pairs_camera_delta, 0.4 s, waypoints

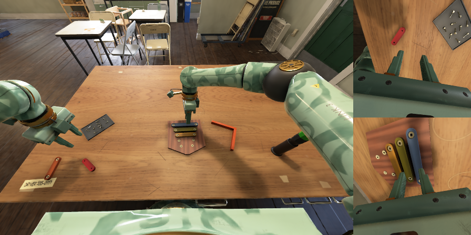R 56 9 595, 1 79 61, -5 -61 79, 29. L -386 80 441, 1 60 80, 17 -79 59, 38. Base. Camera 553, 0 -60 -80

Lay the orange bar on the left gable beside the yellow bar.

R: position x=+101 y=+4 z=-61 rotation rx=+5.4 ry=-0.1 rz=+0.1 | L: position x=-85 y=+85 z=+5 rotation rx=+0.5 ry=+16.2 rz=+21.8 | base forward=+0 left=+0 turn_left=+0.0
